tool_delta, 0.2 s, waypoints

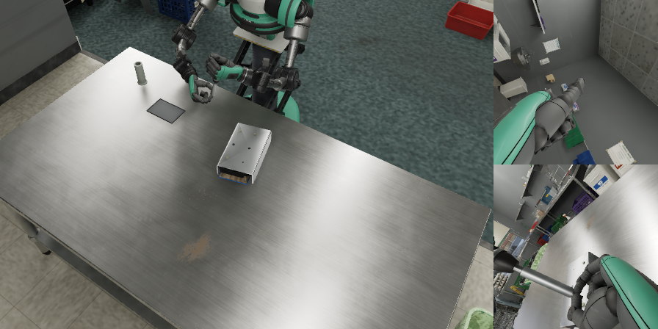R -133 1152 1294, 93 9 -36, -37 26 -89, 0, tips 17 41 105, 19 55 108, 7 45 62, -10 43 56, -22 42 51. L -138 927 1279, -66 -44 61, 64 11 76, 0, tips 67 -94 80, 22 -40 74, 5 -39 73, -11 -36 71, -27 -38 71. Base. Camera 1349, 0 77 63, 100 1 0

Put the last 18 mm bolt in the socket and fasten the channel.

R503500501502500491500t503513493i503485489m500500501r500500500l501499501 L498500500500500501500t496499500i500499497m500498496r500499495l500499498
